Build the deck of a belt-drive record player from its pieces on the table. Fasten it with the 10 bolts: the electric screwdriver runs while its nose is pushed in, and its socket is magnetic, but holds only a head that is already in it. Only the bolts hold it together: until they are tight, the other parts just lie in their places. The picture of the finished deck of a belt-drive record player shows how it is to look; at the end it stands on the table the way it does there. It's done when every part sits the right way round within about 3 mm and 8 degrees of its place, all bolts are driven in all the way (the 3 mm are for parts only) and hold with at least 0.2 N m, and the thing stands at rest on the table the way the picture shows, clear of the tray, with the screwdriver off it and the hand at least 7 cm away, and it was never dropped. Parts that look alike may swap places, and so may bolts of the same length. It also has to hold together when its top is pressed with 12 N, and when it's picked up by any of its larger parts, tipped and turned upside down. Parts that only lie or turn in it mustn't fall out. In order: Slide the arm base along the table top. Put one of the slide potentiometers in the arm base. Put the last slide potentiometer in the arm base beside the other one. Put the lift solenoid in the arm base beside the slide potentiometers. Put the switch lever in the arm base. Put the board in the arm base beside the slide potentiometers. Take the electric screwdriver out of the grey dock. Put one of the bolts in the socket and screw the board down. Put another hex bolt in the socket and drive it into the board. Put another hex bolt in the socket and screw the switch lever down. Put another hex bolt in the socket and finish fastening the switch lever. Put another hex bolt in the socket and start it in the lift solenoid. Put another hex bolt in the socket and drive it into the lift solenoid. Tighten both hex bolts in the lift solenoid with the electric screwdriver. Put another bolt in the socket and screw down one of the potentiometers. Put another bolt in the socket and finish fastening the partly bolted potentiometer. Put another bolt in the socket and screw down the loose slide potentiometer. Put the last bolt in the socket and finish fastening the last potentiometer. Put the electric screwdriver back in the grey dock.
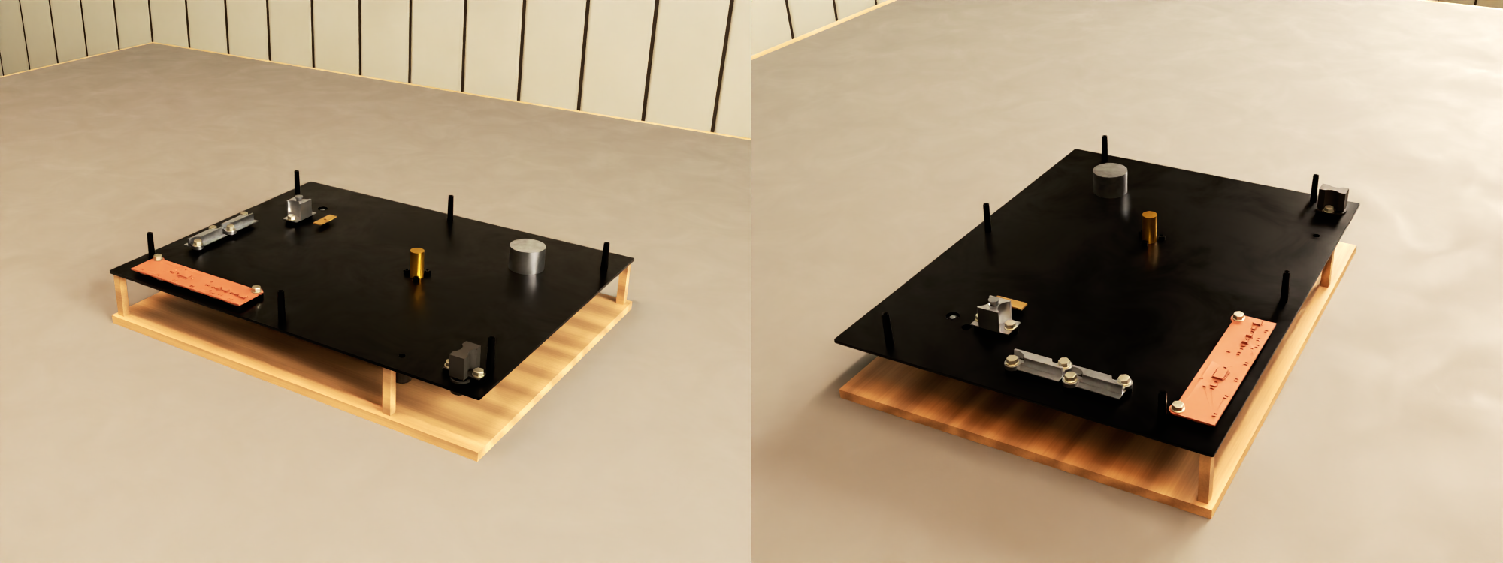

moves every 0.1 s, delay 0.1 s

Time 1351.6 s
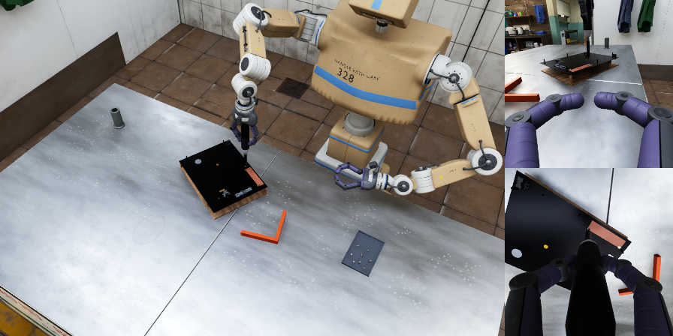C548 R496766522501600497587498451022t500480645i500519646e501682576 L575789501403503525525500597009t500514630i500487631e694760491

hold
hold
hold
hold
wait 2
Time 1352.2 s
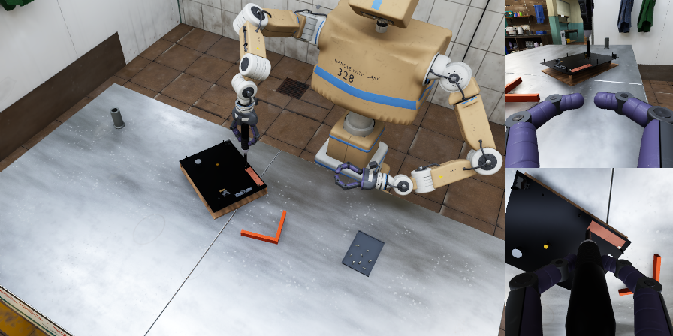C548 R496766522501600497587498451022t500480645i500519646e501682576 L575789501403503525525500597009t500514630i500487631e694760491

hold
hold
hold
hold
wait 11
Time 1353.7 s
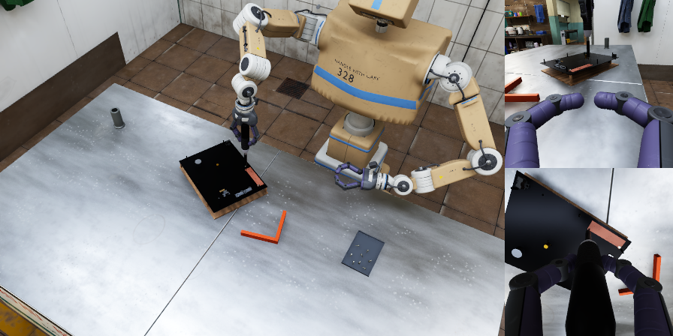C548 R496766522501600497587498451022t500480645i500519646e501682576 L575789501403503525525500597009t500514630i500487631e694760491

hold
hold
hold
hold
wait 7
